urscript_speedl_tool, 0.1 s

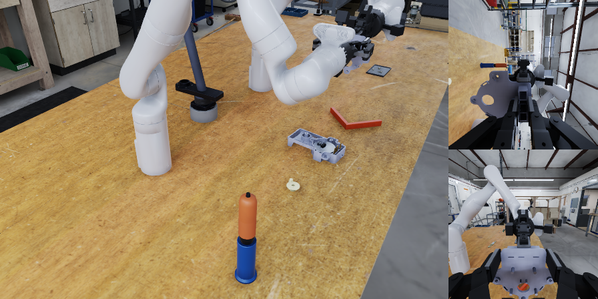R 317 323 971, 55 0 84, 84 0 -55, 70. L 341 323 1006, -54 2 -84, -2 -100 -1, 13. Camera 692, -1 56 83, 100 1 0

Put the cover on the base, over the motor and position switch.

speedl(in_tool([0.000, 0.000, 0.000, 0.00, 0.00, 0.00]), a=5) # right
rq_move(0) # right
speedl(in_tool([0.000, 0.000, 0.000, 0.00, 0.00, 0.00]), a=5) # left
rq_move(255) # left
